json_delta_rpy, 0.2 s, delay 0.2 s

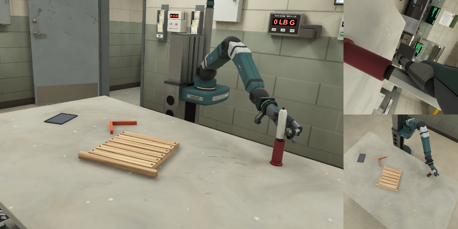R 689 -519 133, 22 -90 -38, 97 22 3, 0, tips 65 96 80, 23 70 94, 5 72 102. Base. Camera 977 -1580 501, -57 77 -29, 79 60 6

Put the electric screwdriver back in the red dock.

{"arm": {"index": {"index_x": -0.7, "index_y": -2.6, "index_z": 0.3}}}
